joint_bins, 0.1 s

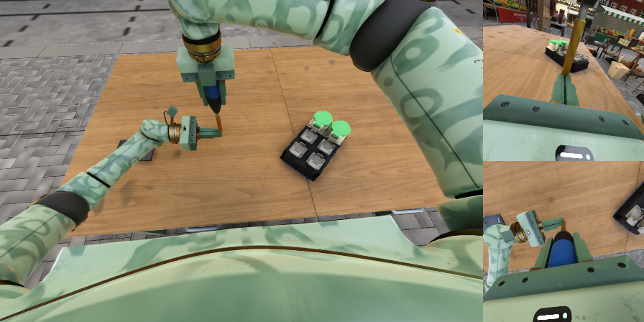R joints 101 4 -86 81 129 -117 116, 485 35 256, 2 -1 -100, 0 -100 1, 36. L joints 40 31 -49 78 -67 67 -114, 485 43 112, 0 -99 -11, -100 0 0, 2. Torso joints 306. Base. Camera 142 -6 561, 45 -4 -89, -9 -100 0

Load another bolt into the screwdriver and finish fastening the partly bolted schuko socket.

128 128 128 128 128 128 128 61 128 128 128 128 128 128 128 0 128 128 128 128
